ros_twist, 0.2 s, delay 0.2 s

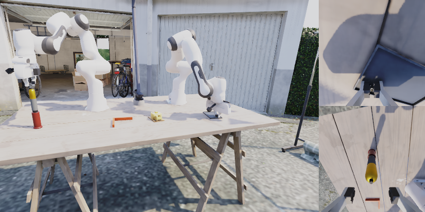R 351 -710 271, 1 -1 -100, -99 16 -1, 60. L 506 471 16, -1 6 -100, -97 -23 0, 6. Camera 1570 -379 448, -90 33 -28, 34 94 2

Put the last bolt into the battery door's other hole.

right_twist: {linear: {x: 0.000, y: 0.000, z: 0.000}, angular: {x: 0.00, y: 0.00, z: 0.00}}
right_gripper: {position: 0.060}
left_twist: {linear: {x: -0.005, y: -0.018, z: 0.090}, angular: {x: -0.07, y: 0.00, z: 0.00}}
left_gripper: {position: 0.000}
